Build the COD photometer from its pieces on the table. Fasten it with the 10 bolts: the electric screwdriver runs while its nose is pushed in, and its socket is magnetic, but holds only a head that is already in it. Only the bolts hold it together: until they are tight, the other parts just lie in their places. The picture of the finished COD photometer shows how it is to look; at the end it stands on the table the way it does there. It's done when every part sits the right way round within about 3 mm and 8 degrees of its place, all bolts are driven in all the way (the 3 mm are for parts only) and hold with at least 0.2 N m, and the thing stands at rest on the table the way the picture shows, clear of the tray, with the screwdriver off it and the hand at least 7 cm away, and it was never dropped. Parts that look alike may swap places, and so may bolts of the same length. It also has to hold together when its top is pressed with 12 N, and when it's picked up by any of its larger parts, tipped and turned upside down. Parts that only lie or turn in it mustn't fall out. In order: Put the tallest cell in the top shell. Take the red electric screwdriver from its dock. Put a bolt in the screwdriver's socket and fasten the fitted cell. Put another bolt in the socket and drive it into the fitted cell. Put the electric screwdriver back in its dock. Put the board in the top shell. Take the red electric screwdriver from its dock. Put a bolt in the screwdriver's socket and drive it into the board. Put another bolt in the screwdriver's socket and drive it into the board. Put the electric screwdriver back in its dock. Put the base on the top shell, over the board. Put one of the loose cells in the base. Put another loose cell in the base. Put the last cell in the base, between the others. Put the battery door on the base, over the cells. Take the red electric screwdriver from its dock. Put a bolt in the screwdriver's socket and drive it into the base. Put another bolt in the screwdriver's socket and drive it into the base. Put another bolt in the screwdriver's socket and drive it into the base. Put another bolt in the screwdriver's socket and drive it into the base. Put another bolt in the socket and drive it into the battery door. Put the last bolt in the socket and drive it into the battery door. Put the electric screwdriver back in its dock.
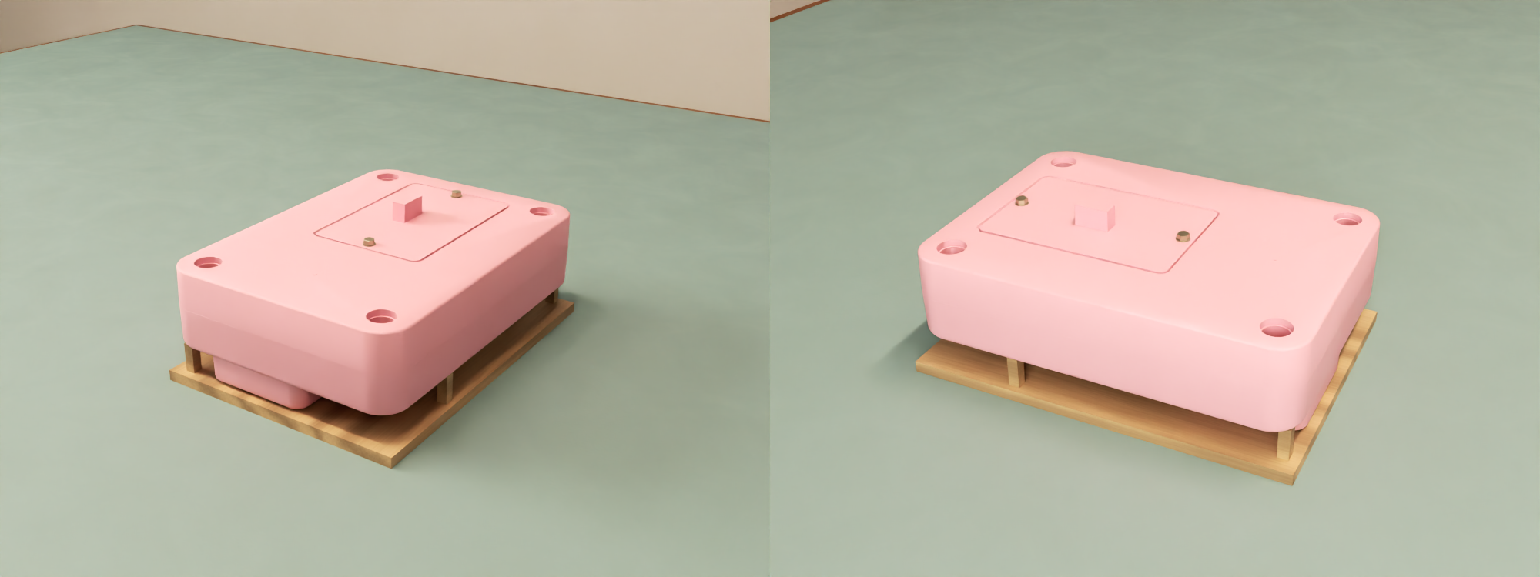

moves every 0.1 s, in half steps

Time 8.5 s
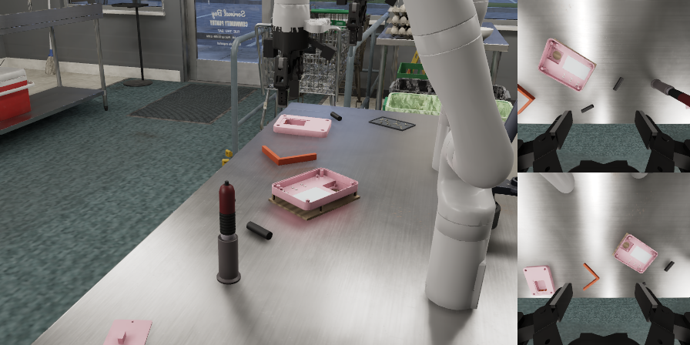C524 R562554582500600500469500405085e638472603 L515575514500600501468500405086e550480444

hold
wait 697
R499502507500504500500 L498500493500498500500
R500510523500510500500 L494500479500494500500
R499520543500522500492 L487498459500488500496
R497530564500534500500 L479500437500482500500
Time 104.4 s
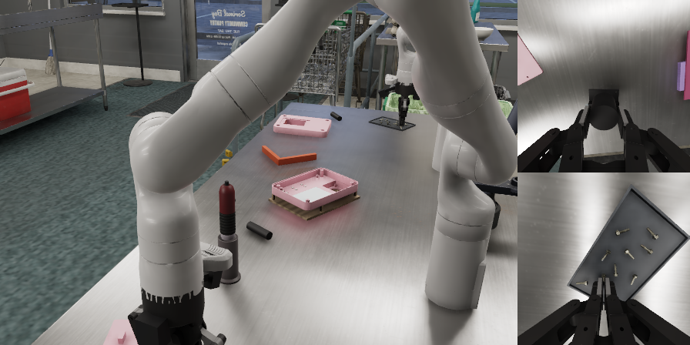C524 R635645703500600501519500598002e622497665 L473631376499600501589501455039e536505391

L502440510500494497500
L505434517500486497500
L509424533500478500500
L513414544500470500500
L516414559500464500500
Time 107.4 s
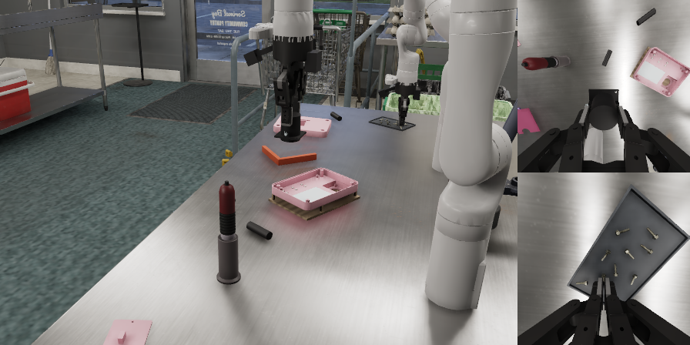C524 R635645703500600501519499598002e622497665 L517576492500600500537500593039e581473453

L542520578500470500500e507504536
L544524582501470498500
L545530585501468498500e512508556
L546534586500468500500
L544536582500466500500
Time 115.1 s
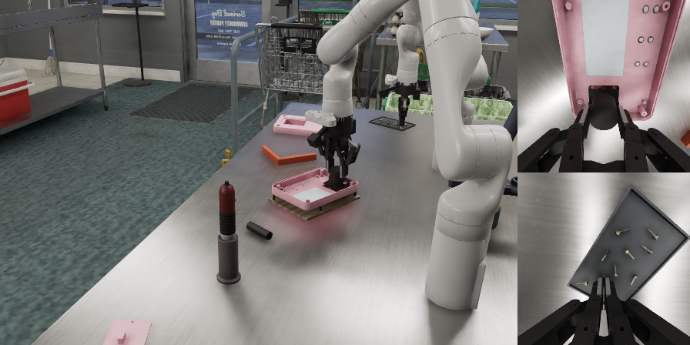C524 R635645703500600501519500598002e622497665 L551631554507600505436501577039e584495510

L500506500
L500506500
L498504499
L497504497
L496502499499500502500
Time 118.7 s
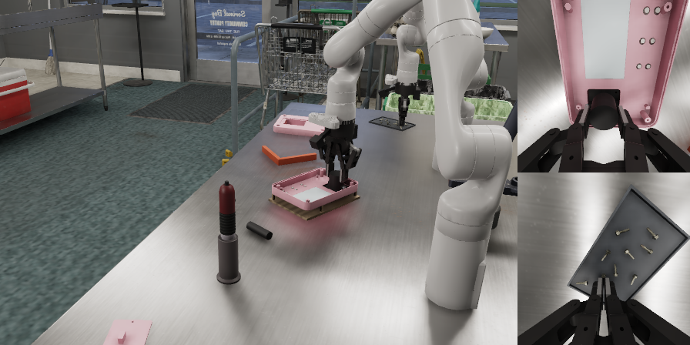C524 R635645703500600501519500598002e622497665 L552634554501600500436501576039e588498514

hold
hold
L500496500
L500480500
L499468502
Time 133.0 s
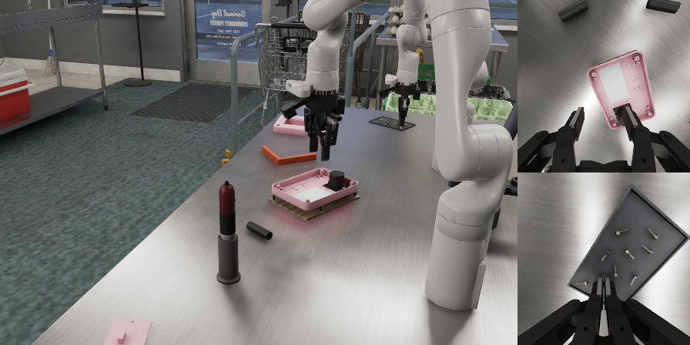C524 R635645703500600501519500598002e622497665 L535609530501600500470500595057e581482487

L445454422499536502500
L445456422500536500500e472480433
L444460419500536500500e467482427
L443462418499536502500e468486428
L443466418499536502500e472490436
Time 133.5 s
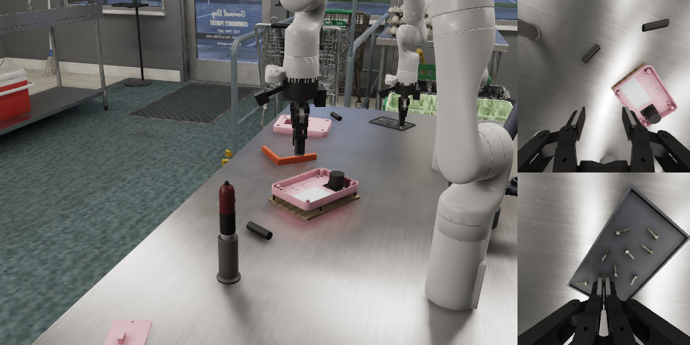C524 R635645703500600500519500598002e622497665 L520598508500600500503500600054e574476469

L445470422500536500500e476494444
L446476423500536500500e478496451
L448480424500534500505e477498456
L448482424500534500500e477500458
L448486424500534500500e475502461
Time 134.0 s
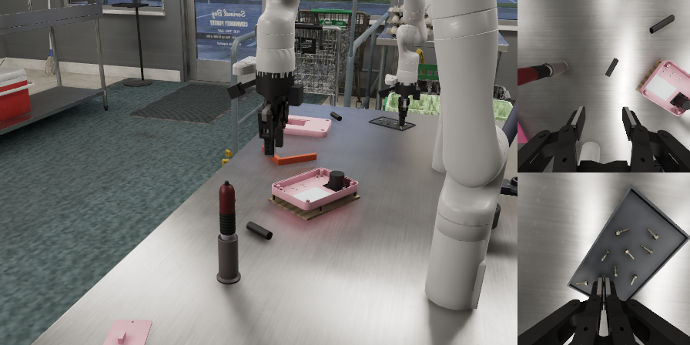C524 R635645703500600500519500598002e622497665 L506592488500600500535500594057e568475456

L445490425499534502500e472504462
L446494423498534499497e466506460
L442494419500536500500e462508454
L443498421500536500500e461510453
L448502427500532500500
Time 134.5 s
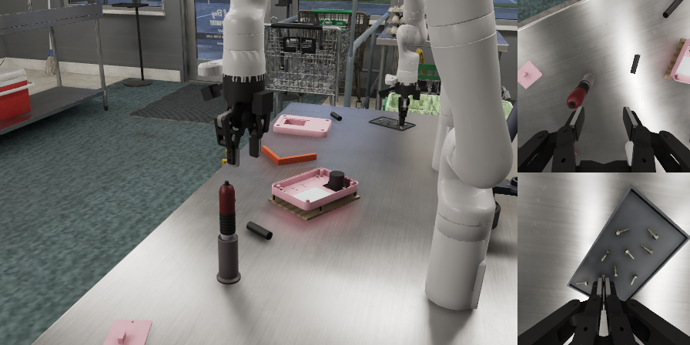C524 R635645703500600500519500598002e622497665 L492590468500600500564500577056e559477444

L458504440500528500500
L471506456500520500500
L483506476499512502500
L493502489
hold
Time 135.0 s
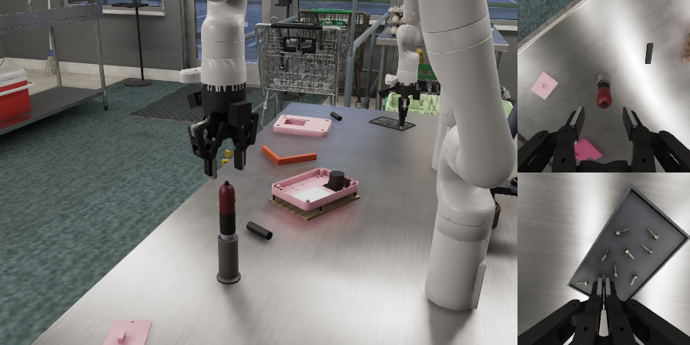C524 R635645703500600501519500598002e622497665 L485591458500600500575500566056e554478441

hold
hold
hold
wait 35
L500502500
L500516500
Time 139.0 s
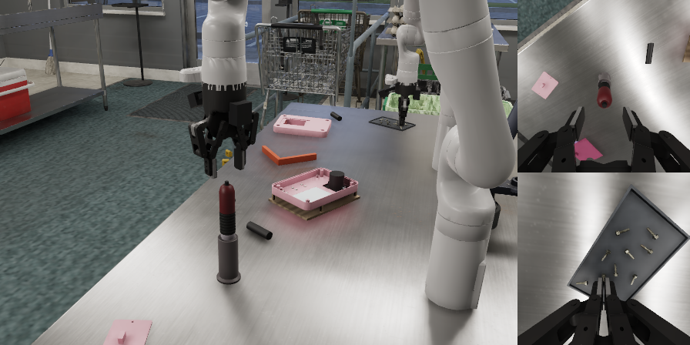C524 R635645703500600501519500598002e622497665 L485591458499600500575501566056e555478441

L500532500
L503550500
L503556503501500498500
L504552501
L500538500
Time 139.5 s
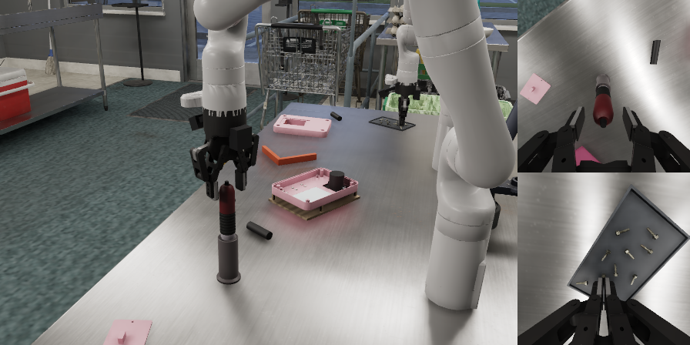C524 R635645703500600501519500598002e622497665 L485602458500600500575500566056e549481441

L500528500
L500524500
L501520498
L503518500
L500510500
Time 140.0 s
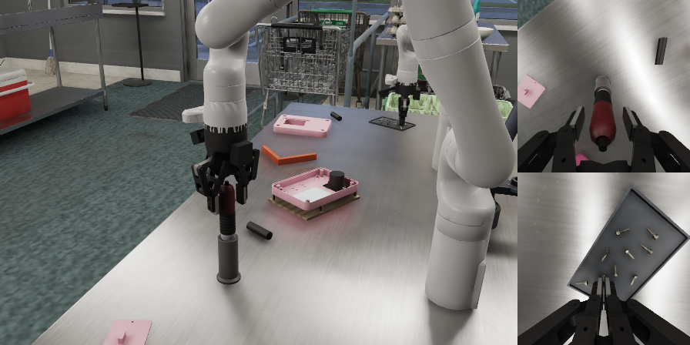C524 R635645703500600501519500598002e622497665 L486609458500600500575500566056e546482441

L500504500
hold
L500500500500500500460
L500500500500500500460
L500500500500500500460
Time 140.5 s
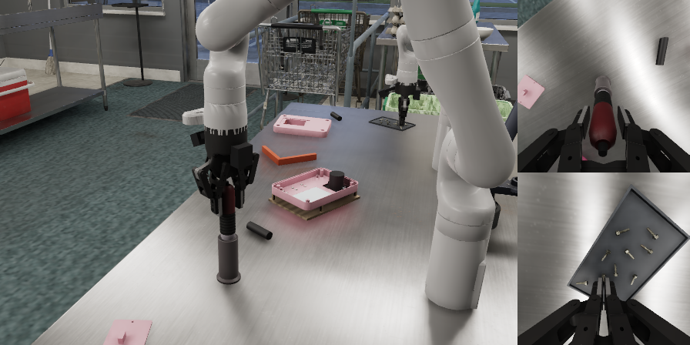C524 R635645703500600501519500598002e622497665 L486609458500600500575500566042e546482441

L500500500500500500469
hold
hold
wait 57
R500496500 L500496500
R498482499 L500480500
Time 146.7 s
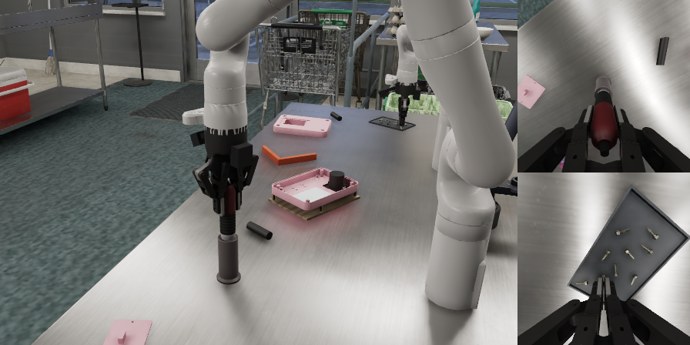C524 R635645703500600500519500598002e622496665 L486609458500600500575500566030e546482441

R494470498500498500500 L500460500
R476468488494492501500 L498436499
R455476474489484504500 L497424500
R432484460485478506500e474494481 L497418500
R419492450484474507500 L497420500
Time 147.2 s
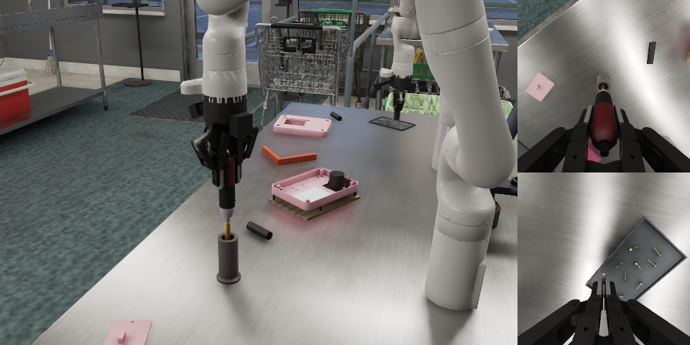C524 R626638698497600494509506599002e619493659 L486594458500600500575500566030e554479441

R410494446482470509500 L498420499
R413494445481470511500 L502424504
R413492442482470513500 L512440523501500498500
R417494438482470513500 L525460546504500498500
R418494436483470515500 L537482571507500498500
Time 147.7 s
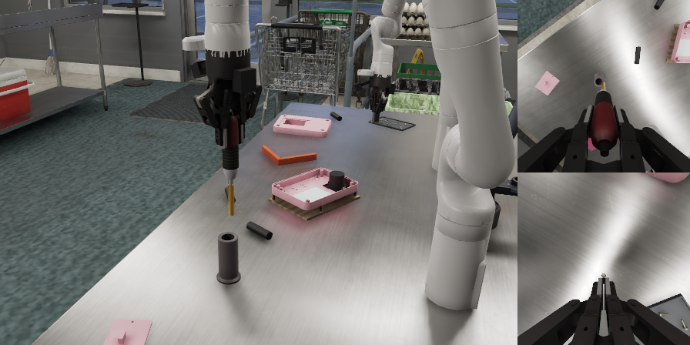C524 R603636683492597478480521596002e614493657 L488577463501600502575498566030e560476442

R420494433482470516500 L547496585511500496500
R424494428482470519500e488508506 L554504595511500496500
R428494424482470519500 L554504592513500497500
R429492422484470520500 L554504595513500497500
R433490420485470521500 L554504592513500497500
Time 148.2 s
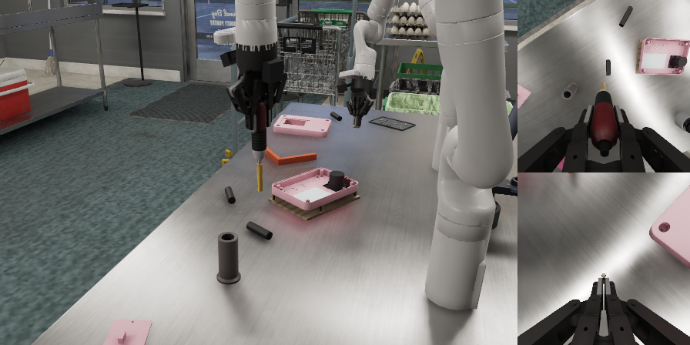C524 R583635664486591460451529582002e611495658 L501577486503599511575490566030e566475445

R439492417484472523500 L554506595511500496500
R442494412484472523500 L551504593511500496500
R446494410484474523500 L553504594512500494500
R452492407486474524500 L553504594513500497500
R457492406486476527500 L553504597513500497500
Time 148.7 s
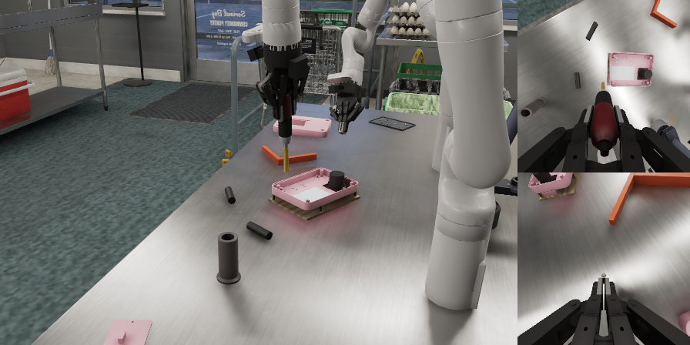C524 R569633644482582446429527565002e610497661 L514579509507598520574482565030e567475448

R461494405486476527500e495516519 L553502594513500497500
R465492403486478527500 L551502593513500497500
R467492401489478527500 L550504594513500497500
R470490401489480527500 L550506594514500496500
R473490403489482527500 L551506593514500496500
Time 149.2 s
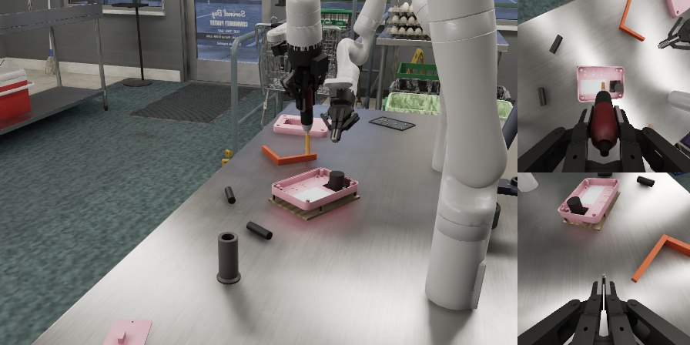C524 R558631615477569431410512543002e608503666 L529581536510595531573472562030e565476453

R477492414490484525500 L553504594513500497500e477508522
R481494428490488522500 L554504595511500496500
R486496450492492517500 L551502596513500497500
R493498471497494510500 L550504591513500497500
R496498489499498504500 L544504582511500499500
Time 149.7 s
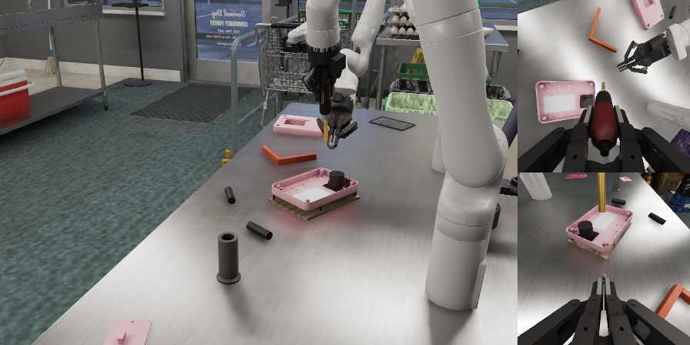C524 R554629598474560424405499532002e606510673 L543582561513591540572463559030e559478461

L534508566510500498500
R500500500 L521520548
L509534530
L503536518
L501526511
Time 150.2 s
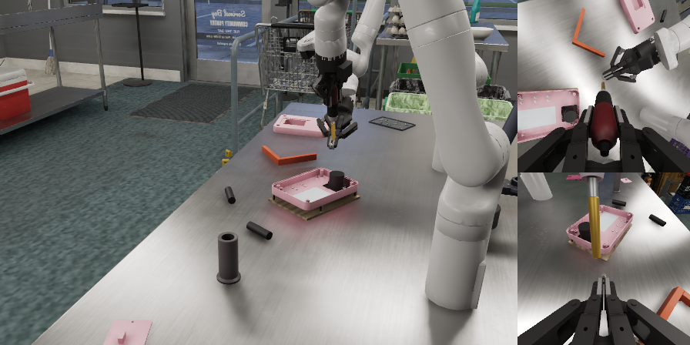C524 R553629598473559424405499532002e606510674 L549589572514589544572460557030e554481470

L501512506
hold
hold
hold
hold
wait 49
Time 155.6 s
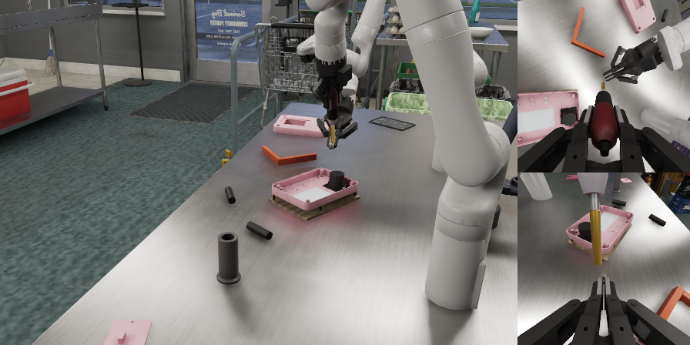C524 R553629598473559424405499532002e606510674 L549590573514589544572460557029e554482471

R503498497501496506500
R507496488502492517500
R508494483502490523500e532520534
R504492488505490522500e535524536
R498490496506490521500e533520529
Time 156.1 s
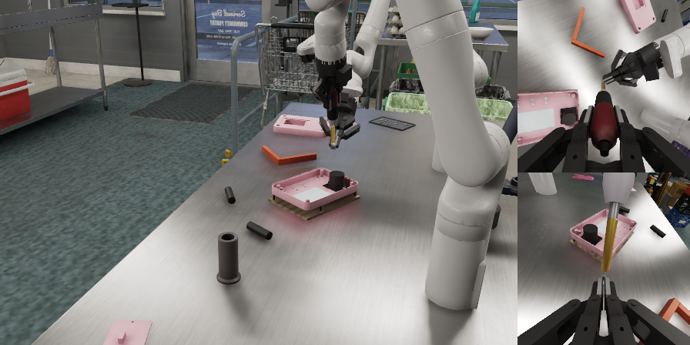C524 R554628595471557424404485525002e612514679 L549590573514589544572460557029e554482471

R498490496506490518500e527516524
R497492497504492511500
R497494497e512508510
R497494497500500503500
R498496499
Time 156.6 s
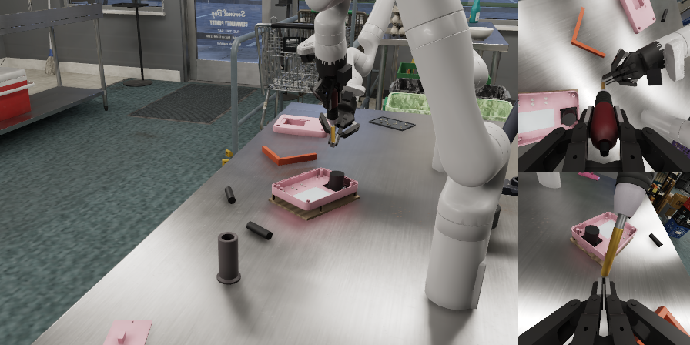C524 R554626595470557424405476520002e617517683 L549590573514589544572460557029e554482471

R497498500 L500500500502514507500e485504496
R496498502500500497500 L500502500506540521500e459514487
R497498500498502496500 L500502500510560529500e435522481
R498498499498502496500 L498502499510566529500e428528481
R498500499497502497500 L498502499509564528500
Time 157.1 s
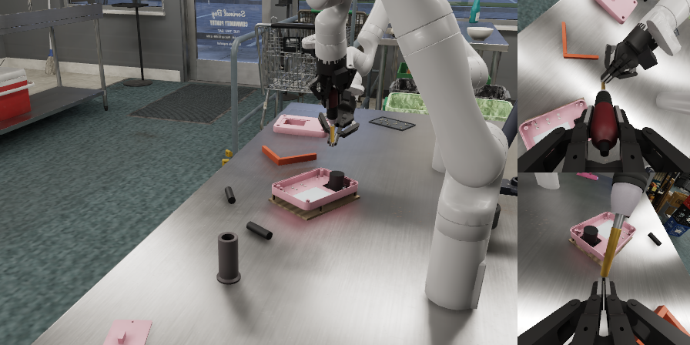C524 R553626595470557424405477521002e616516682 L548590573513589544591472530029e544485467

L500502500504536514500
R500500500498502496500 L503502500498484490500e522492510
R500498500499504494500 L504502501490446471500e559476522
R501498498498504493500 L507500501488430464500e577472529
R501498498496504492500 L507500501488426464500e574478529
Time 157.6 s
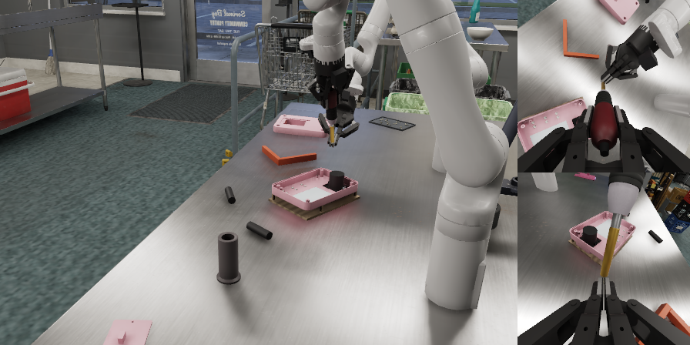C524 R553626595470558424405482523001e615515681 L548590573514588544586466539030e550483469

R500496497495504491500 L506500499488426464500e570482528
R500496497496506489500 L504498501488428464500e565488532
R501496498496506489500 L503500503488426464500e560492531
R501498498495506491500 L506500502488428464500e559494532
R503498497496504492500 L504500501488430467500e556498532
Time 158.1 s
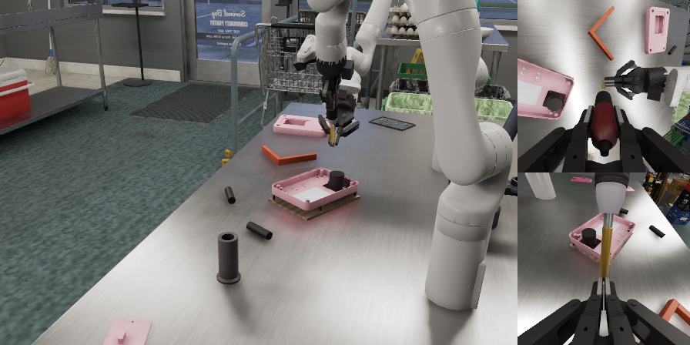C524 R554626594472557423405491529001e613514680 L549590573513588545530453583030e567480476

R501500498498504490500 L503498503490440471500e550500527
R501498498498504493500 L503498503494470485500
L499498502500502500500
R500498500498500499500 L502500501502520510500
R501498498498500499500 L500500500504524511500
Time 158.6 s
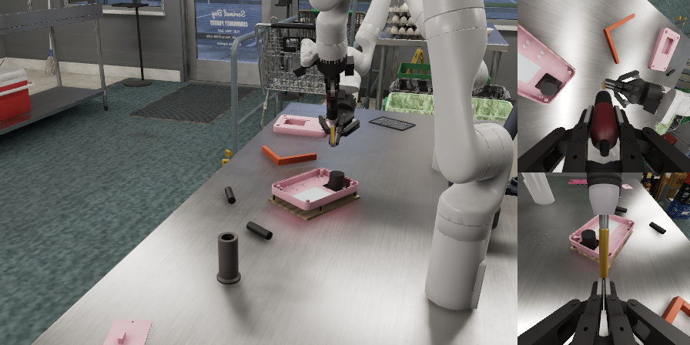C524 R554626594473558423405497531001e612513678 L549590574513589544509455589029e573479479

L500500500502516507500
hold
L502500501502502501500
hold
hold
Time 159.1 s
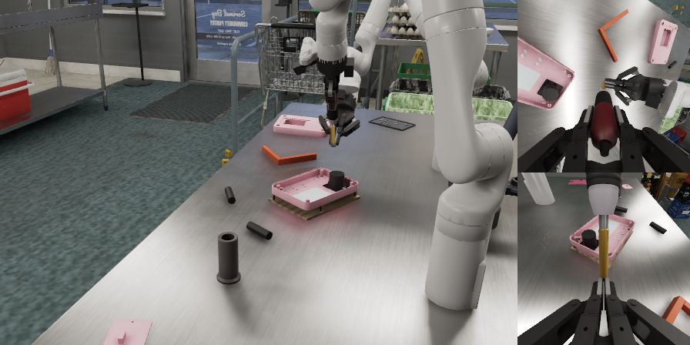C524 R554626594473558423405497531001e612513678 L549590573513589544517454587029e572479479

hold
hold
hold
R500498500
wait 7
R500500500500500500514
